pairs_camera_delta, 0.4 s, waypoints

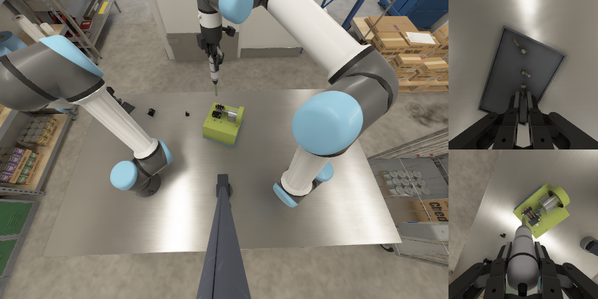R -44 -368 638, 0 39 92, 53 78 -34, 34. L -700 -283 986, 2 39 92, -99 -10 7, 8. Camera 840, 0 -39 -92

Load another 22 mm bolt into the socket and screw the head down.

R: position x=+0 y=+0 z=-1 grip=-10 | L: position x=+1 y=+2 z=+4 rotation rx=-0.3 ry=+1.8 rz=+2.2 grip=+1
